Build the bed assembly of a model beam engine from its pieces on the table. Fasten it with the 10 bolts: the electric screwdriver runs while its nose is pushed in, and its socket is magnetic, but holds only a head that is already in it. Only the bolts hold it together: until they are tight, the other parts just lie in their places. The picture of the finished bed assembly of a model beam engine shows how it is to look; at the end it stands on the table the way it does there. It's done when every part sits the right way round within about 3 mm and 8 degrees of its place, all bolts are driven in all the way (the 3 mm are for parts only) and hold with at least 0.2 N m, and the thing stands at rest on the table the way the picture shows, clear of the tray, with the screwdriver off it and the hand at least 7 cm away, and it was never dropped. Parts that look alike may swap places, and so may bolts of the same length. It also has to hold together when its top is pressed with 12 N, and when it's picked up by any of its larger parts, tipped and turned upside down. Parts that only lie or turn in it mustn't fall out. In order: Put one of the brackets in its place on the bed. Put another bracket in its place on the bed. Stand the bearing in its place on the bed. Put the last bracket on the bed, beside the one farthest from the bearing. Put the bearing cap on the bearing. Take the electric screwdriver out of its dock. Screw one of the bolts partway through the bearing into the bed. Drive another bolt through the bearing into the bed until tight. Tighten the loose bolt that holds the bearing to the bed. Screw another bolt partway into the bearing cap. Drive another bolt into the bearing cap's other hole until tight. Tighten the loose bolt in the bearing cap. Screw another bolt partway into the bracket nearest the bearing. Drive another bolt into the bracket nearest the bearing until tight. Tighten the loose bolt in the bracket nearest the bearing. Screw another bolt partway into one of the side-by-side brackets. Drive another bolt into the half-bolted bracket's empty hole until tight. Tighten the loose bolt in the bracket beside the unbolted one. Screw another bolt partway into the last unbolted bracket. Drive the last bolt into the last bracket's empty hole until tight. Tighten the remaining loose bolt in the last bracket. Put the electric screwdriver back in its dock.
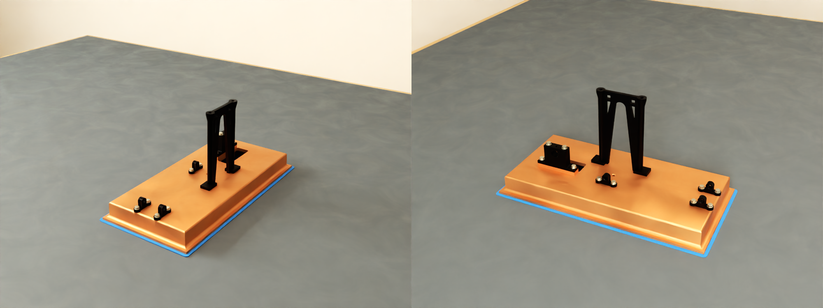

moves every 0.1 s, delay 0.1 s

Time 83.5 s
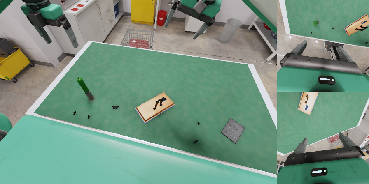C555 R541553370481588543408469523110e623546304 L424563357500600500598500478110e357548306

R509480540529501508500
R511474538532500507500
R513469534533498505500e515516487
R515461530535497504500
R516456522537496502500e516515484
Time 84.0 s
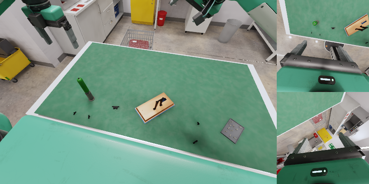C555 R546539390471551581412452499110e631552298 L423563357500600500598500478110e357548306

R516452514539495499500
R514452503540493495500e516516482
R510456496540492491500e515516482 L501499498
R504463489540491487500e514516482
R498471480540490482500e512516483
